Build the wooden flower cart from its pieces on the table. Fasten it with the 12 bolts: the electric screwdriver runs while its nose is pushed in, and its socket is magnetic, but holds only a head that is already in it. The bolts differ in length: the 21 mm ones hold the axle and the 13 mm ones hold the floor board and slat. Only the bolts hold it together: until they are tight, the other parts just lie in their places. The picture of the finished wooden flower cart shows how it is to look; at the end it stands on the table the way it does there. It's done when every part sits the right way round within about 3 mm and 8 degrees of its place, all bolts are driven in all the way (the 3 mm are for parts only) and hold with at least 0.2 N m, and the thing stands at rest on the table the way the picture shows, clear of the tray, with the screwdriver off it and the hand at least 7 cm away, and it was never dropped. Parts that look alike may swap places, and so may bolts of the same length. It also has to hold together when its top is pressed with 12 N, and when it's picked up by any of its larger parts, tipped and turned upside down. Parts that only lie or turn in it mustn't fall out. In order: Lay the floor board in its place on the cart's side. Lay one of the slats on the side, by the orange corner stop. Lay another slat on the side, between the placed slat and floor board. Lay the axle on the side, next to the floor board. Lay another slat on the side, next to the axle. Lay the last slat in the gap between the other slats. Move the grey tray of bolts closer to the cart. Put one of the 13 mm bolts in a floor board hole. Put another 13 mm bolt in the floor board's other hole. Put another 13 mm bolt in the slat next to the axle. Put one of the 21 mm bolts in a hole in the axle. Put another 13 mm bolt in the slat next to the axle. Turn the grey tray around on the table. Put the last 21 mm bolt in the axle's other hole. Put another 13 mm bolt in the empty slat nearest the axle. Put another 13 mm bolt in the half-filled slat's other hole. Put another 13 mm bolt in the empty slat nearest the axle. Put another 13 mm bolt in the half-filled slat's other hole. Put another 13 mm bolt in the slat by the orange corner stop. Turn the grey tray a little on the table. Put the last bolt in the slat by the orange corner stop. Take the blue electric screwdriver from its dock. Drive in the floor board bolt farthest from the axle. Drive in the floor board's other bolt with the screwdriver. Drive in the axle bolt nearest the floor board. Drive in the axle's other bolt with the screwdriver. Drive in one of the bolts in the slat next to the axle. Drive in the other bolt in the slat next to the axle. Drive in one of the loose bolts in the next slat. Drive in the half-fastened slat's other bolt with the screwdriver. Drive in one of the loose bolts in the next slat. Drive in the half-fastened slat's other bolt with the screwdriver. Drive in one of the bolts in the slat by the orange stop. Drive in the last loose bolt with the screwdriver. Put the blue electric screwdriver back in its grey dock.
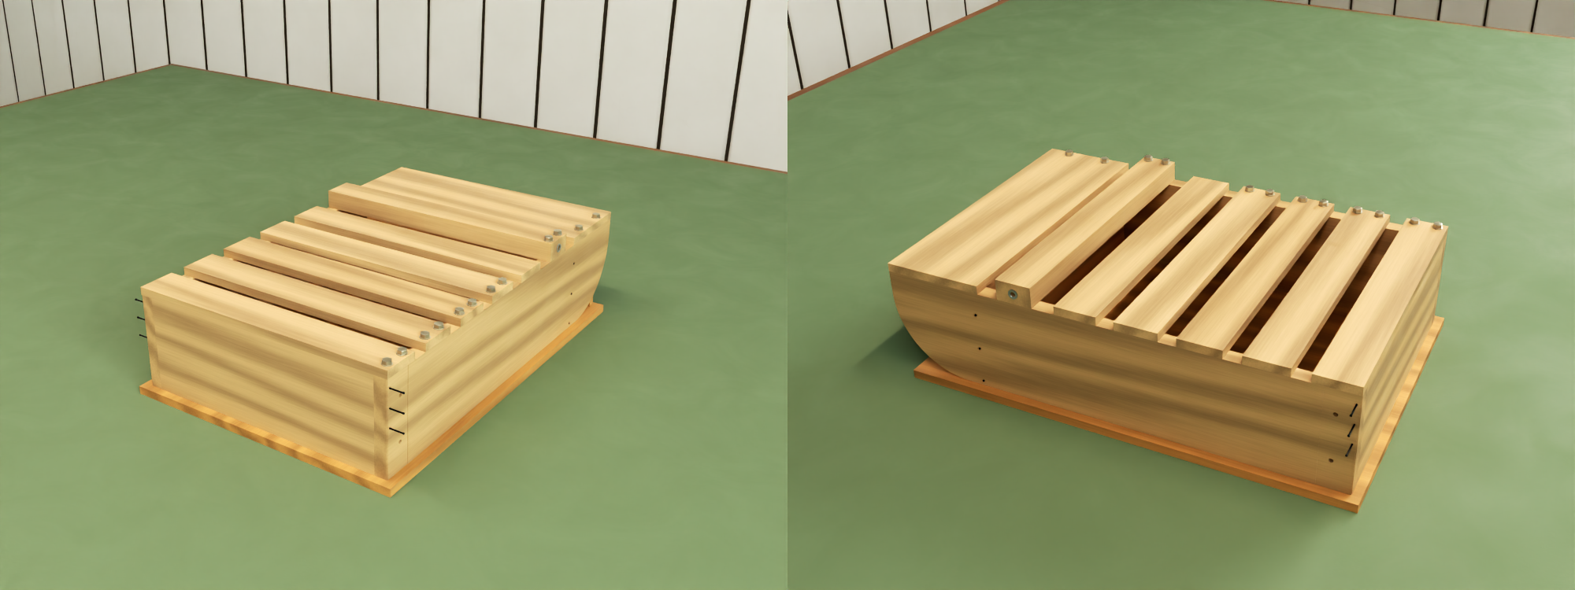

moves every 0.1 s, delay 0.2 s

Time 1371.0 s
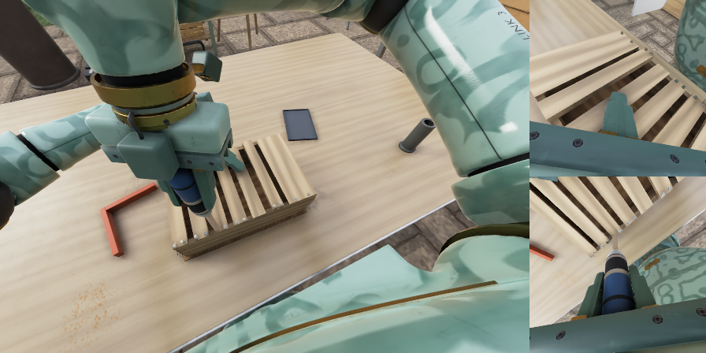C557 R477559279498598480600500491032e539515328 L487591316574557465457500410000e412549272 E476557

hold
hold
hold
R500503500
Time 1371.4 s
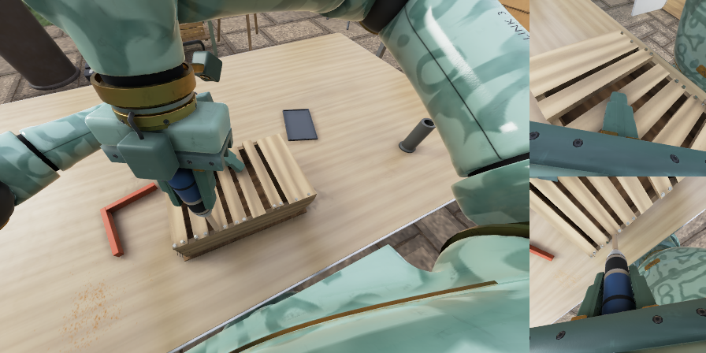C557 R477559279498598480600500491032e539515328 L487591316574557465457500410000e412549272 E476557

R500504500
hold
R500503501
R500503501
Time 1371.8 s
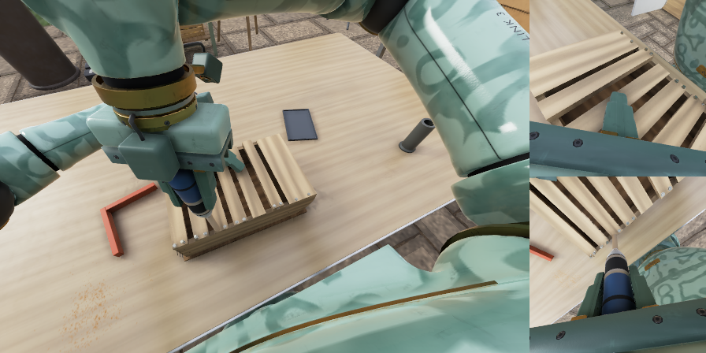C557 R477559279498598480600500491032e539515328 L487591316574557465457500410000e412549272 E476557

hold
R500504500
hold
hold
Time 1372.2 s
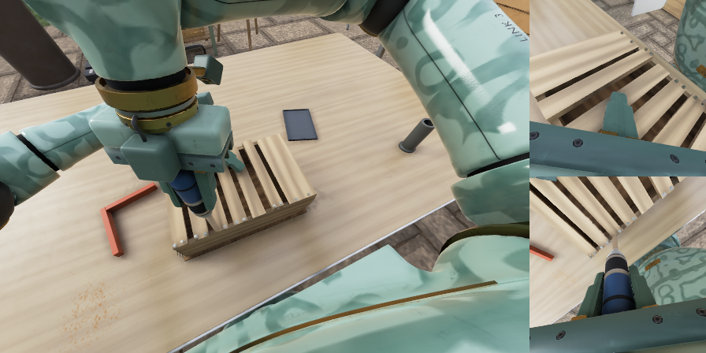C557 R477560279498598480600500491032e539516328 L487591316574557465457500410000e412549272 E476557

R500503501
R500504501
hold
hold
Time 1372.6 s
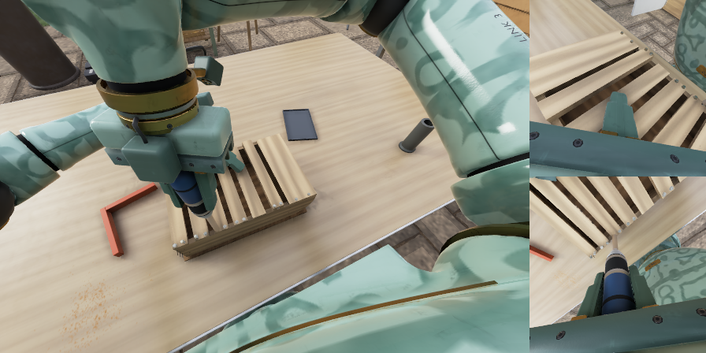C557 R477560279498598479600500491032e539516328 L487591316574557465457500410000e412549272 E476557

R500504500
hold
hold
hold
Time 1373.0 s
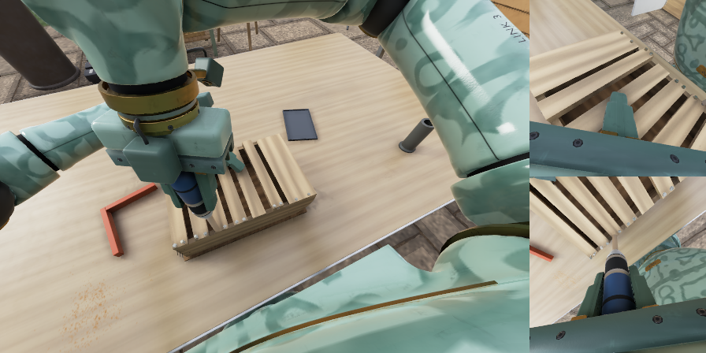C557 R477560279498598480600500491032e539516328 L487591316574557465457500410000e412549272 E476557

R500504501
hold
hold
R500504500
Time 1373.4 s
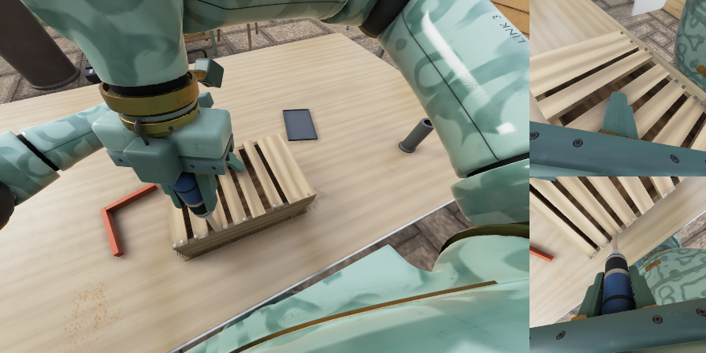C557 R477560279498598479600500491032e539516328 L487591316574557465457500410000e412549272 E476557

hold
hold
R500504501
hold
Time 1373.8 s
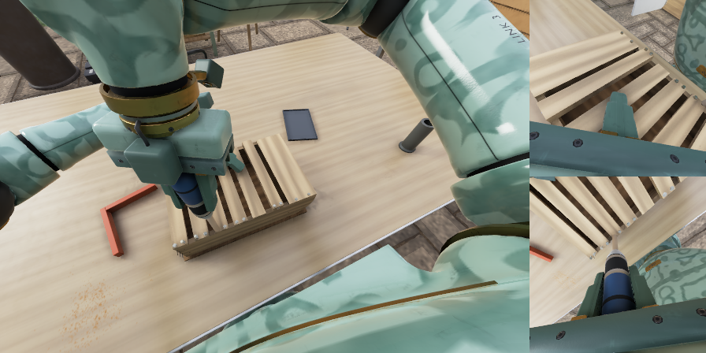C557 R477561279498598480600500491032e539516328 L487591316574557465457500410000e412549272 E476557

hold
R500504500
hold
hold
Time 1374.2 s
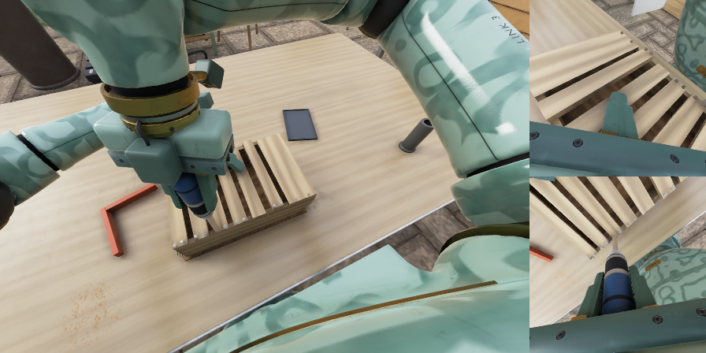C557 R477561279498598480600500491032e539516328 L487591316574557465457500410000e412549272 E476557

R500504501
hold
hold
R500504500
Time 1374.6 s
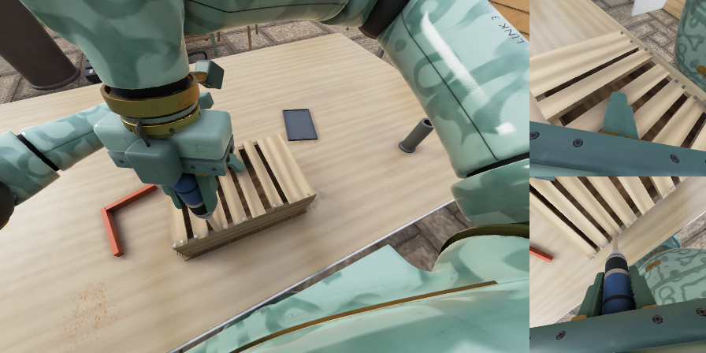C557 R477561279498598480600500491032e539517328 L487591316574557465457500410000e412549272 E476557

hold
hold
R500504501
hold
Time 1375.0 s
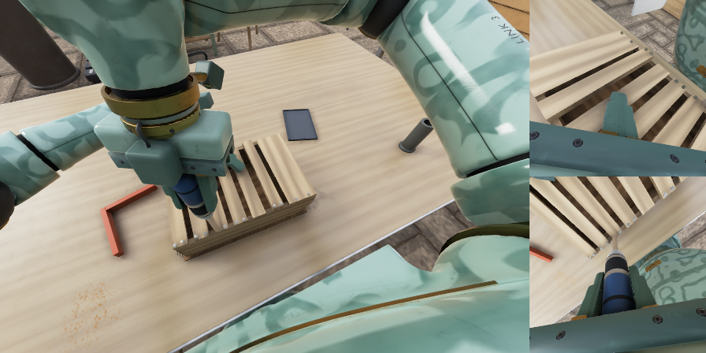C557 R477561279498598480600500491032e539516328 L487591316574557465457500410000e412549272 E476557

hold
R500504500
hold
hold
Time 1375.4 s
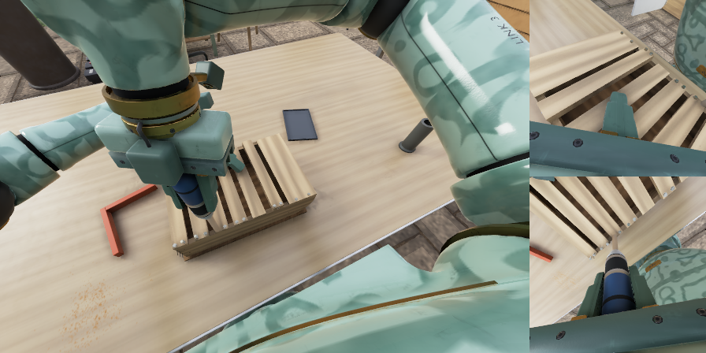C557 R477561279498598480600500491032e539517328 L487591316574557465457500410000e412549272 E476557

R500504501
hold
hold
R500505500
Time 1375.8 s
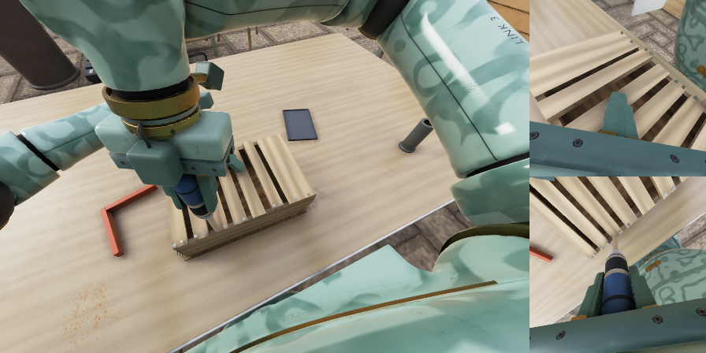C557 R477561279498598480600500492032e539517328 L487591316574557465457500410000e412549272 E476557

hold
hold
hold
hold
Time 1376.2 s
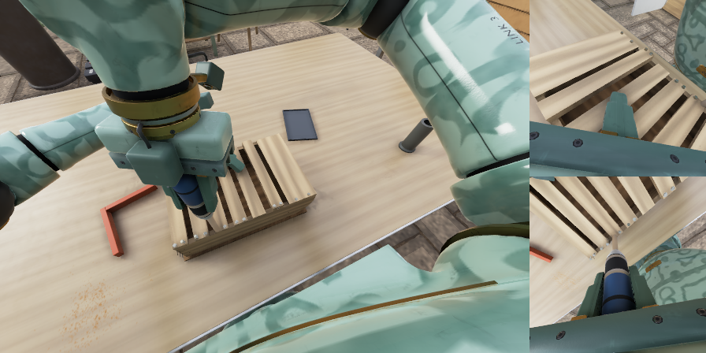C557 R477561279498598480600500491032e539517328 L487591316574557465457500410000e412549272 E476557

hold
Re502496499
hold
hold
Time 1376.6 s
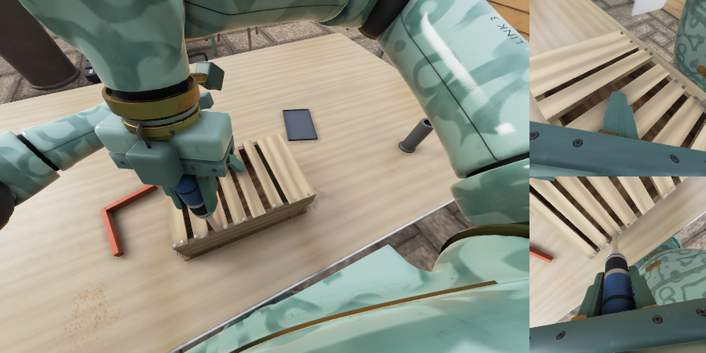C557 R477561279498598480600500491032e540516328 L487591316574557465457500410000e412549272 E476557

hold
hold
hold
hold
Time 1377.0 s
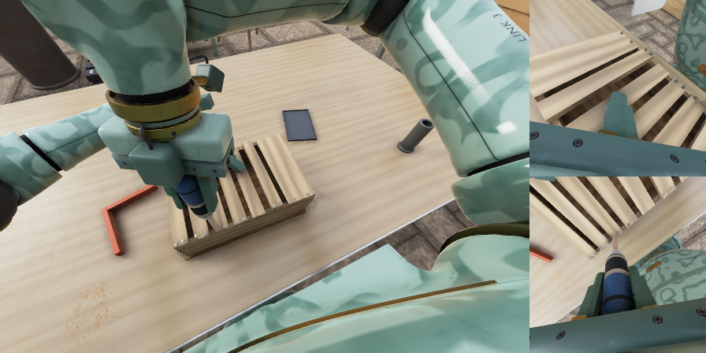C557 R477562279498598480600500491032e540516328 L487592316574557465457500410000e412549272 E476557

hold
hold
hold
hold
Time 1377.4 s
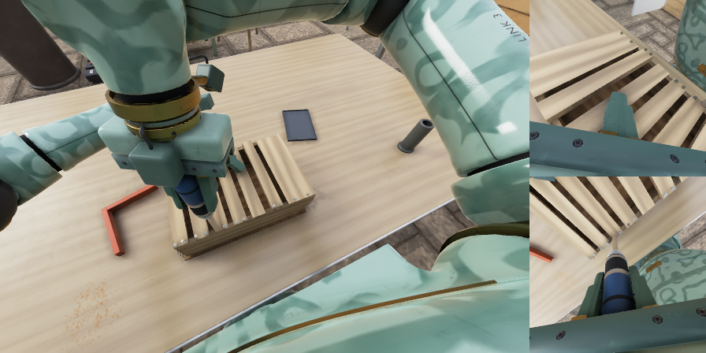C557 R477562279498598480600500491032e540516328 L487592316574557465457500410000e412549272 E476557

hold
hold
hold
hold
hold
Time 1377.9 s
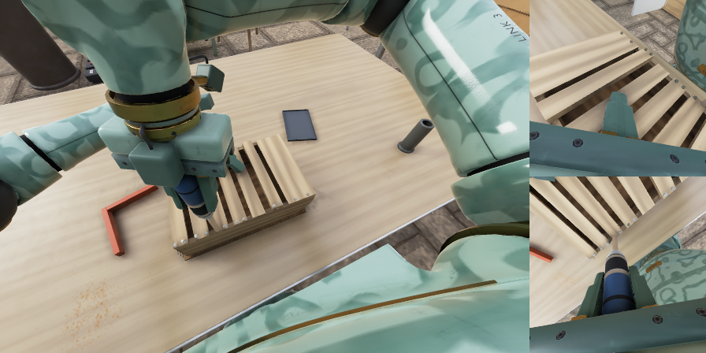C557 R477562279498598480600500491032e540516328 L487592316574557465457500410000e412549272 E476557

hold
hold
hold
hold
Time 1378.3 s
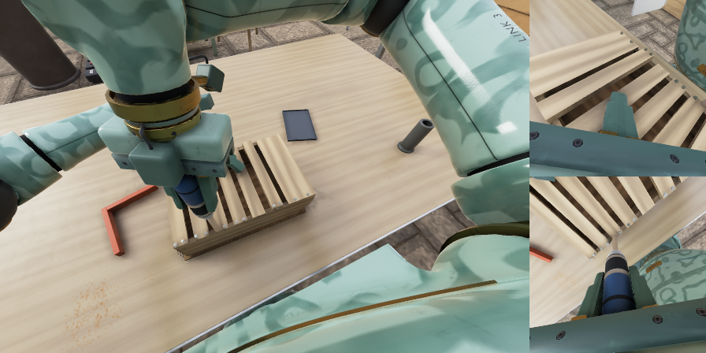C557 R477562279498598480600500491032e540516328 L487592316574557465457500410000e412549272 E476557

hold
hold
hold
hold
